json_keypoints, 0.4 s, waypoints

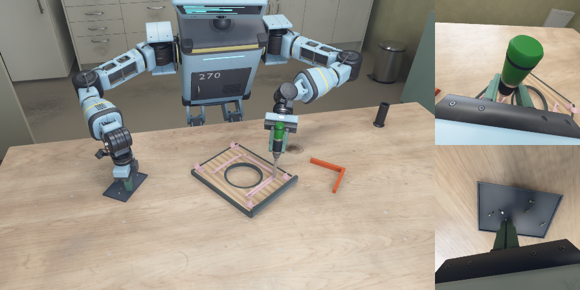R 536 -419 15, 0 0 -100, -98 19 0, 2. L 605 95 159, 76 -35 -54, -42 -91 -1, 31. Base. Camera 1480 -264 876, -79 14 -60, 18 98 -1
{"right": {"points": [536.3, -419.9, 135.0, 546.8, -421.5, 15.0, 525.6, -417.3, 15.0]}, "left": {"points": [513.6, 136.8, 224.7, 594.3, 71.6, 159.1, 615.8, 117.7, 159.6]}, "base": [0.0, 0.0, 0.000]}

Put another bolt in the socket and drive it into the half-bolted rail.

{"right": {"points": [536.5, -420.3, 134.0, 546.0, -421.5, 14.0, 526.4, -417.7, 14.1]}, "left": {"points": [515.9, 136.6, 225.5, 601.9, 85.4, 158.5, 610.4, 103.5, 158.5]}, "base": [0.0, 0.2, 0.000]}
